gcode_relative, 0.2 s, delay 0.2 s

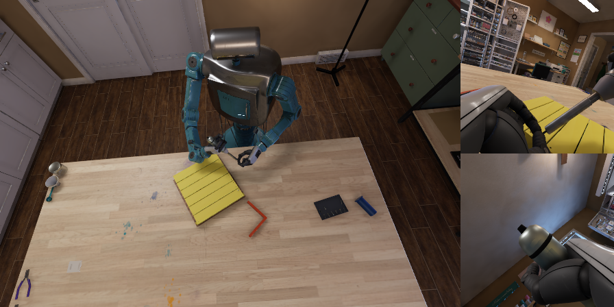R 385 70 268, -87 31 39, 47 74 48, 0, tips 35 63 103, 20 37 69, 6 36 68. L 425 150 108, 43 -78 -45, -90 -41 -15, 0, tips 19 -41 106, 19 -53 107, 6 -45 63. Base. Camera 850 386 1157, -38 -25 -89, -44 90 -6

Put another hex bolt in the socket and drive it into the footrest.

T1 M100 (index) -0.1 -0.3 -1.3
T2 G91 G1 X-0.4 Y0.9 Z-1.3
